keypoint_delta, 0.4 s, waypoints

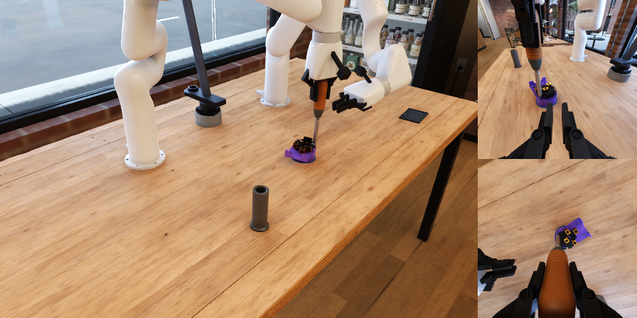R 242 421 1093, 1 100 -1, -90 0 -44, 34. L 339 510 1199, -87 22 -44, -45 -2 89, 13. Camera 645, 0 51 86, 100 0 0

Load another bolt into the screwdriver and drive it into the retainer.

R499508500470500485531500515 L500500500497500504501501496
